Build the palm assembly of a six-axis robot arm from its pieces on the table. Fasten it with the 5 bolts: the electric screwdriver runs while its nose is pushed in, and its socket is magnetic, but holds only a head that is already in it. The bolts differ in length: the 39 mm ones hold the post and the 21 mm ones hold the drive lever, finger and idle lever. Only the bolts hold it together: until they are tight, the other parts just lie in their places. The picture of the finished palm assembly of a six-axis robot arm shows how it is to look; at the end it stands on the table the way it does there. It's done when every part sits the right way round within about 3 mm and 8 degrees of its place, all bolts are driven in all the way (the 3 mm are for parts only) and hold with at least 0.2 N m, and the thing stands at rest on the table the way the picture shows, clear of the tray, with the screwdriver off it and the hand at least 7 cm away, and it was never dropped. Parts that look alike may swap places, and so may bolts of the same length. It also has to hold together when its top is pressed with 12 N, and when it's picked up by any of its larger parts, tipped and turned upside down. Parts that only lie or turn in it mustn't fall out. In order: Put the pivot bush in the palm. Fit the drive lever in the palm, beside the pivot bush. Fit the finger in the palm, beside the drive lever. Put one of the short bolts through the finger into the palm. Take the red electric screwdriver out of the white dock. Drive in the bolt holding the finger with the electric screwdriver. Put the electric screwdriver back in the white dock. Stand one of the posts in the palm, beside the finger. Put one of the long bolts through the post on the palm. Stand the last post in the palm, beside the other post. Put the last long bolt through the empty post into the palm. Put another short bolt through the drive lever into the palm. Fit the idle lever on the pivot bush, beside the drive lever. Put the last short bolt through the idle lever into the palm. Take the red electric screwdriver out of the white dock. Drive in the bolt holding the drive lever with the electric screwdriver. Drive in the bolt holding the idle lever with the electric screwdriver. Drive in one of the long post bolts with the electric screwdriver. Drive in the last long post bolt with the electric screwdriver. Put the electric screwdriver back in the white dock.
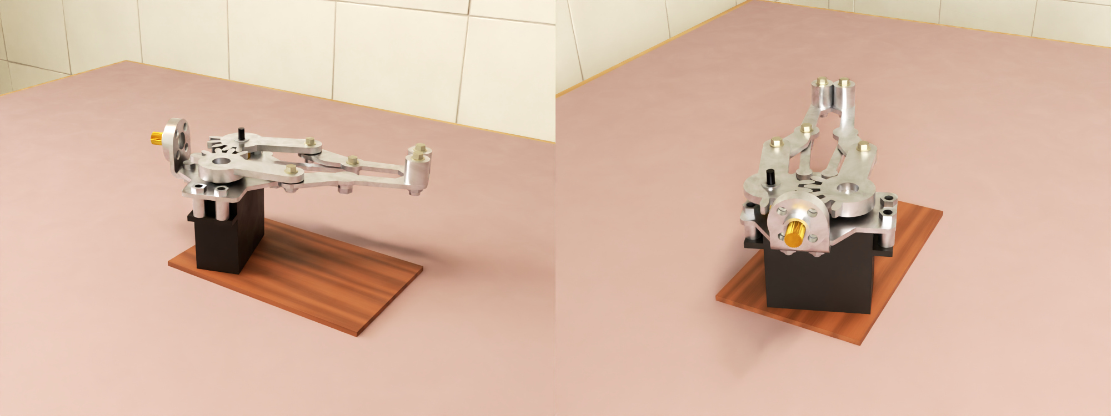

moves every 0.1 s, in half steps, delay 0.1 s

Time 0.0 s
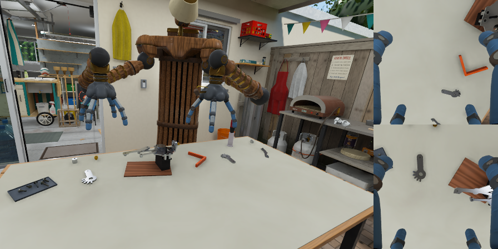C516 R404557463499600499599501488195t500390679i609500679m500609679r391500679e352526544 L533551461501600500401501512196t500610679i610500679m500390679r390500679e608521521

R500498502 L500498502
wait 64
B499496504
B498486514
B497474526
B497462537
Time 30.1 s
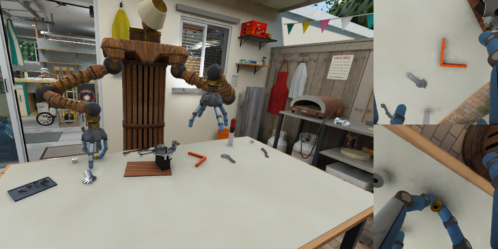C516 R374624500500600499597501522014t500484679i616500677m500518679r384500677e281543545 L536564501501600500406501467196t500610679i643500660m500390679r357500660e578534587

hold
Li501500499r499500499
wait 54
Rt500507496
hold
hold
Rt500508496
hold
hold
hold
hold
hold
hold
hold
hold
hold
hold
hold
hold
hold
hold
hold
hold
hold
hold
hold
hold
hold
hold
hold
hold
hold
hold
hold
hold
hold
hold
R500496502 L499496502t500497500m500502500
R502482501 L499488502t500492500m500508500e505484497
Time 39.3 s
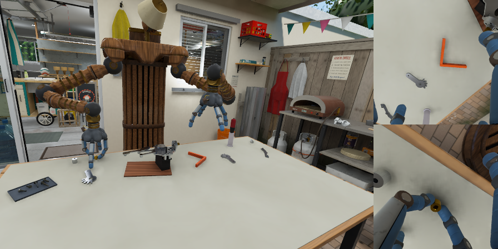C516 R374624500500600499597501522015t500484679i616500677m500518679r384500677e281543545 L536564501501600500406501467196t500610679i646500657m500390679r354500657e578534587

R507466502500502498500 L498480507t500488500m500512500e512472499
R523454509502508491500 L492482517497500505500t500490500m500511500e517472512
R544446512506516484500 L482488525495500514500t500493500m500511500e522478530
R565448519511522479500 L479496532493500522500t500495500m500511500e527488551
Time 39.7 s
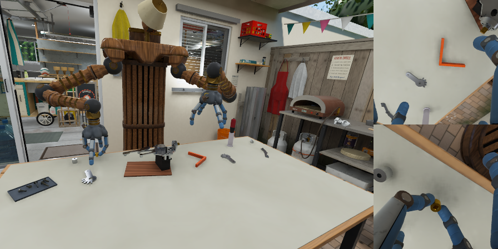C516 R377618500503600499598498519015t500484679i616500677m500518679r384500677e281542545 L535561502500600500406500467176t500598679i646500657m500402679r354500657e580530588

R580454521514528474500 L478506536489500532500t500495500m500511500e529498573
R588458521517532469500 L479512538488500540500t500494500m500511500e526508588
R590458523520534466500 L479510538486500543500t500493500m500511500e513534592
R590460523524534465500 L478510536487500545500t500492500m500511500
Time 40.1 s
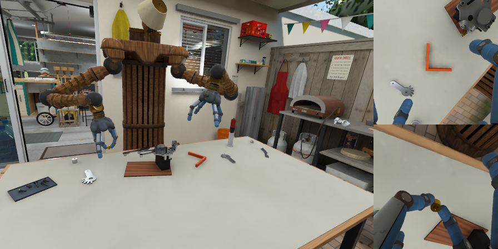C516 R394607505522597507598478498014t500484679i616500677m500518679r384500677e286552546 L529562509479597493408478468155t500590679i646500657m500416679r354500657e586528603

R588460521528536464500 L478512535487500545500t500492500m500512500
R588462521534536463500 L479512532487500545500t500492500m500512500e467594574
R588462521536534462500 L481512530486500543500t500492500m500512500
R588462523538532464500 L481512530486500543500t500492500m500512500
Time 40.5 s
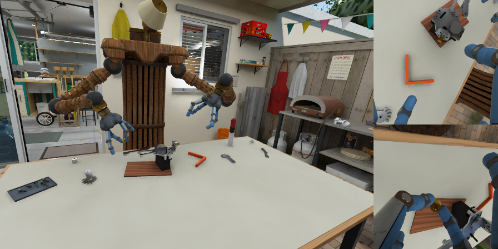C516 R415598510550585517584458465014t500484679i616500677m500518679r384500677e295566552 L523564515449584483420446472131t500580679i646500657m500430679r354500657e582546621

R588462523541530465500 L479512530488500542500t500492500m500512500
R588464523545528466500 L479512530488500542500t500491500m500512500
R588466521547526465500 L479514530486500543500t500489500m500513500
R588464521546522468500 L477514531486500541500t500488500m500513500e421580545
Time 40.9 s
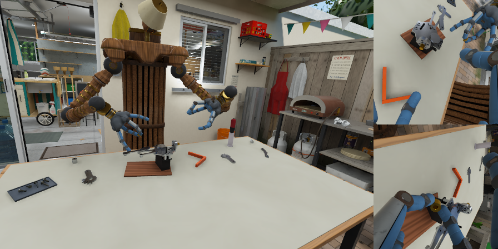C516 R436589515574562526560456433014t500484679i616500677m500518679r384500677e308581560 L518566521425561474442421479106t500570679i646500657m500444679r354500657e569566635

R588464521546518470500 L475514533488500540500t500488500m500513500
R590464523546516470500 L473514532488500540500t500487500m500513500
R590464523545512472500 L470514530488502540500t500487500m500513500
R589464525543508475500 L466514527489502538500t500487500m500512500
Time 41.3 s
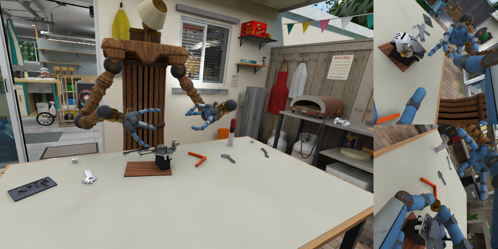C516 R454581519588536531542471414014t500484679i616500677m500518679r384500677e324593568 L513568527412536469466407488079t500556679i646500657m500458679r354500657e548584644

R588466523540506478500 L465514523490502533500t500487499m500507499
R580472521532504481500 L463508516492502525500t500487499m500504499
R569478522523502484500 L463506509496502517500t500488500
R554486517512502491500e550516516 L468504504498502509500t500497498i498500502m500509496r502500502
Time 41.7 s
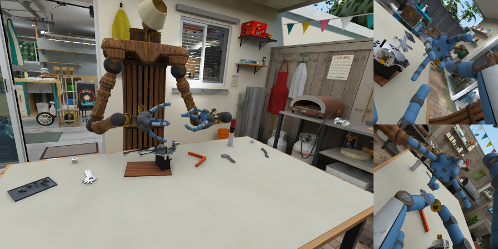C516 R476572524594507534534496406014t500484679i616500677m500518679r384500677e341600572 L505569532406505466495400498047t500537679i646500657m500470679r354500657e526597645

R538492513505502497500 L475500500t500490494i495500505m500521490r505500505
R519496510 L484498500t500484490i492500506m500528484r508500506
Lt500484492i492500506m500522487r508500506e513496501
Lt500493497i492500506m500510495r508500506
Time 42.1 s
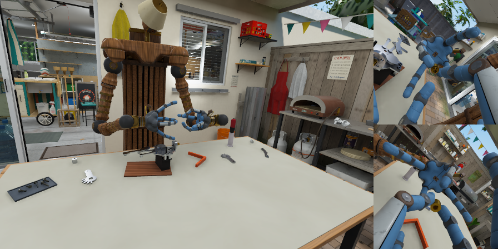C516 R485569527594501533533501406014t500484679i616500677m500518679r384500677e349602574 L500570532406501467500400499015t500523673i642500661m500489670r358500661e520599644

Lt500502502i492500505m500497503r508500505
L498498500t500512509i509500493m500472515r491500493
Lt500512509
hold
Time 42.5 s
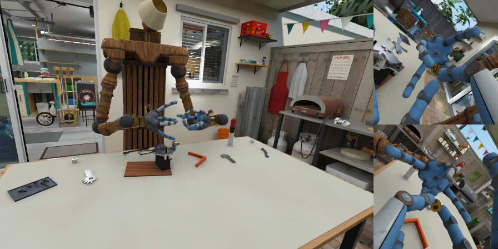C516 R485569527594501533533500406014t500484679i616500677m500518679r384500677e349602574 L500570532406501467499400499010t500521673i635500666m500491670r365500666e521599645

Lt500504502
Lt500503501
Lt500500499i501500499r499500499
Lt500499499
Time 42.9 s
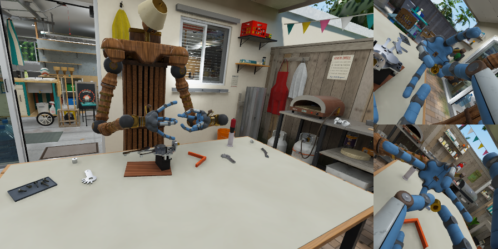C516 R485569527594501533533500406014t500484679i616500677m500518679r384500677e349602574 L500570532406501467499400499039t500530680i645500658m500471679r355500658e521599645

hold
hold
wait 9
L487500497500502500500
L475500492502502500500
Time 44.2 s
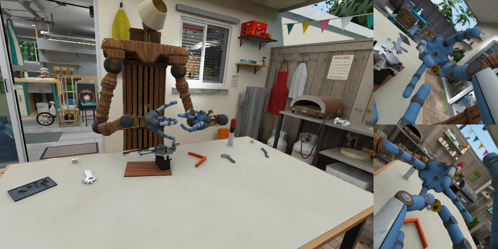C516 R485569527594501533533500406014t500484679i616500677m500518679r384500677e349602574 L500570532406501467499400499038t500529679i646500657m500471679r354500657e521599645

L470500489502502500500
L473498490
L476498494500502498500
L478498495
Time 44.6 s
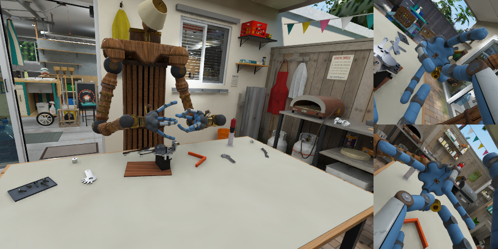C516 R485570527594501533533500406014t500484679i616500677m500518679r384500677e349602574 L495570530405501469499400498038t500529679i646500657m500471679r354500657e520599643

L481498497
L485498498
L489500499
L492500500
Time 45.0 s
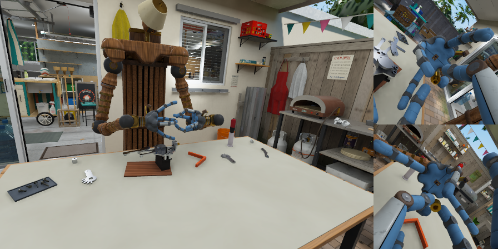C516 R485569527594501533533500406014t500484679i616500677m500518679r384500677e349602574 L491570529405502469499400498038t500529679i646500657m500471679r354500657e519600642

Rm501488494
L496498501
Lt500499500m500501500
Lt500495500m500505500
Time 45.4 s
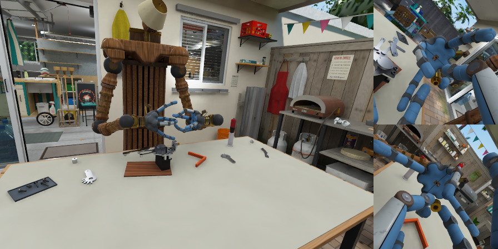C516 R485569527594501533533500406014t500484679i616500677m500518679r384500677e348602574 L490570528405502469499400498038t500529679i646500657m500471679r354500657e519600642

hold
Lt500495500m500505500
Lt500495500m500505500
Lt500495500m500505500
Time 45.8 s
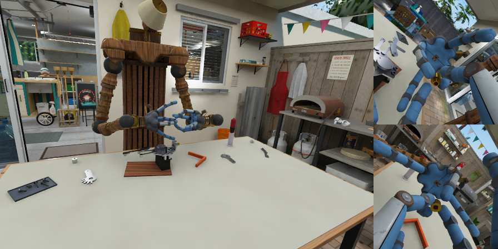C516 R485569527594501533533500406014t500484679i616500677m501518679r384500677e348602574 L490570528405502469499400498029t500524679i646500657m500476679r354500657e519600642

Rm500488494 Lt500495500m500505500
Lt500495500m500505500
Lt500495500m500505500
Lt500499499m500503498
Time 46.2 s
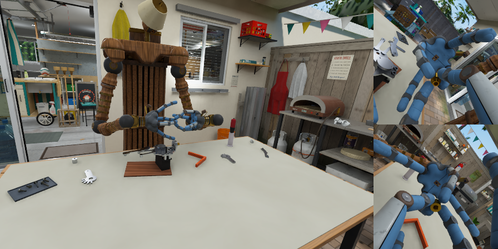C516 R485569527594501533533500406014t500484679i616500677m500518679r384500677e348602574 L490570528405502469499400498018t500518679i646500657m500481679r354500657e519600642

Lt500496497i497500502m500507495r503500502
Lt500493495i493500506m500511493r507500506
Lt500492495i492500506m500512493r508500506
Li492500506m500511495r508500506
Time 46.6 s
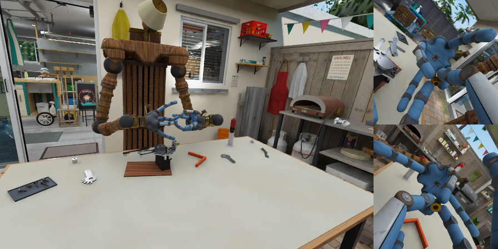C516 R485569527594501533533500406014t500484679i616500677m500518679r384500677e349602574 L490570528405502469499400498016t500518679i644500659m500482678r356500659e519600642

Li492500506r508500506
Li492500505r508500505
Li492500505m500511494r508500505
Li492500505r508500505
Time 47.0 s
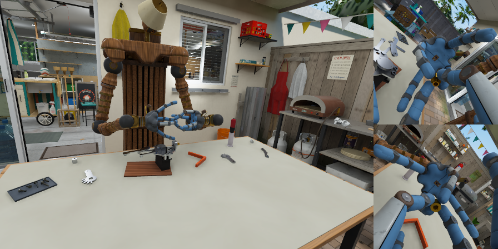C516 R485569527594501533533500406014t500484679i616500677m500518679r384500677e349602574 L490570528405502469499400498015t500517678i633500667m500482679r367500667e519600642

Li492500505r508500505
Li492500504r508500504
Rm499488493 Li492500504r508500504
Li493500504r507500504
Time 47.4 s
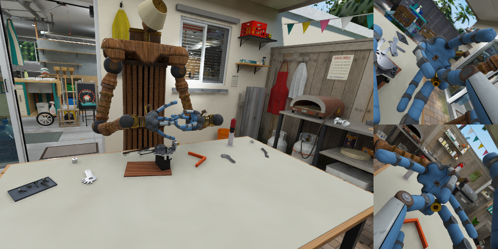C516 R485569527594501533533500406014t500484679i616500677m500518679r384500677e349602574 L490570528405502469499400498015t500517678i623500673m500483678r377500673e519600642

Li495500503r505500503
Rt500509495m500488494
hold
hold
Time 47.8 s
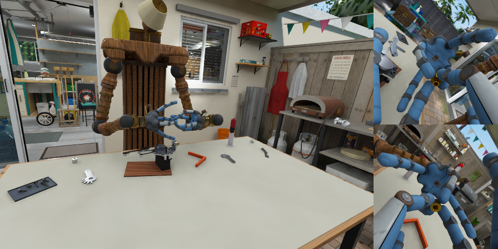C516 R485569527594501533533500406014t500484679i616500677m500518679r384500677e349602574 L490570528405502469499400498015t500517678i616500677m500483679r384500677e519600642

hold
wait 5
Rt500508496
Lm500511494
Lt500493497
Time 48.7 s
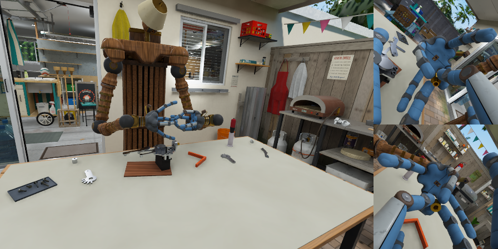C516 R485569527594501533533500406014t500484679i616500677m500518679r384500677e349602574 L490570528405502469499400498015t500517678i616500677m500483678r384500677e519600642

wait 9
Lt500492496
hold
hold
hold
hold
Rm499488494
hold
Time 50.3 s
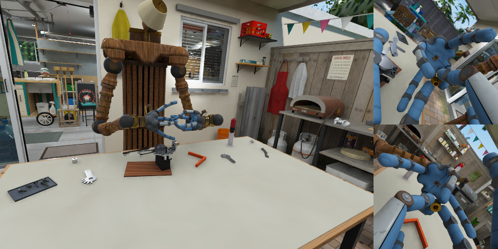C516 R485569527594501533533500406014t500484679i616500677m500518679r384500677e349602574 L490570528405502469499400498015t500517679i616500677m500483678r384500677e519600642

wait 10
Rt500506497m500492496
Rt500501499m500498499
Rt500499500m500501500
Rt500499500m500501500
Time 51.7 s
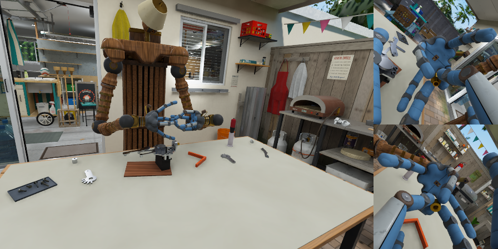C516 R485569527594501533533500406015t500483679i616500677m500518679r384500677e349602574 L490570528405502469499400498015t500517679i616500677m500483678r384500677e519600642

Rt500498500m500502500
Rt500498500m500502500
Rt500493500i509500496m500506500r491500496
Rt500492500i519500490m500507500r483500491
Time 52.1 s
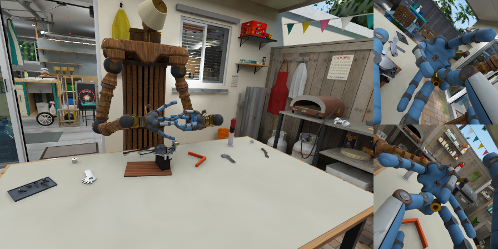C516 R485569527594501533533500406021t500480679i616500677m500521679r384500677e349602574 L490570528405502469499400498015t500517679i616500677m500483678r384500677e519600642

Ri520500488r483500490
Ri516500489m500503500r484500489
Ri513500490r486500490
Ri509500493r490500492
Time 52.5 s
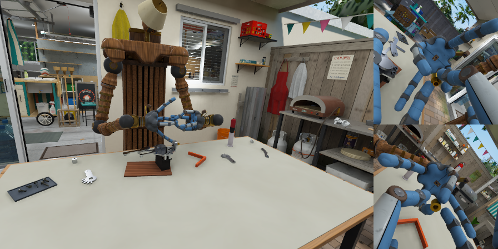C516 R485569527594501533533500406034t500473679i638500664m500527679r363500665e348602574 L490570528405502469499400498015t500517679i616500677m500483678r384500677e519600642

Rr494500495
Ri503500498
hold
hold
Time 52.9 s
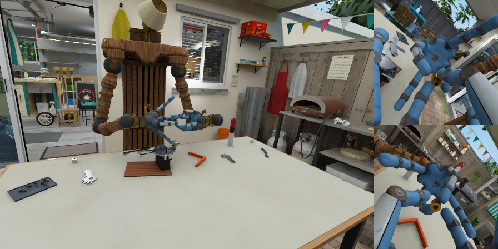C516 R485569527594501533533500406035t500473679i646500657m500527679r358500661e348602574 L490570528405502469499400498015t500517679i616500677m500483678r384500677e519600642

R494500500r495500496 Lm500510495
R478500493
R462496489i502500498 L503498503
R453484487r499500499 L516498506
